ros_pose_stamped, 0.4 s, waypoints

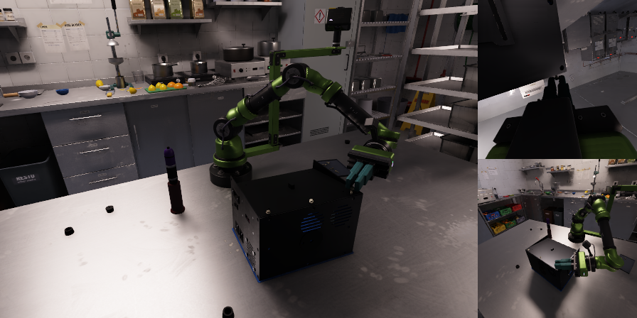R 509 93 207, 38 -90 -20, 92 39 1, 8. Camera 886 -369 524, -83 38 -42, 43 90 -3
pose: {position: {x: 0.5088, y: 0.0927, z: 0.2066}, orientation: {x: 0.430, y: 0.644, z: -0.349, w: 0.529}}
gripper: {position: 0.0083}

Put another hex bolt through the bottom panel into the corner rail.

pose: {position: {x: 0.5088, y: 0.0928, z: 0.2031}, orientation: {x: 0.430, y: 0.643, z: -0.350, w: 0.529}}
gripper: {position: 0.0001}
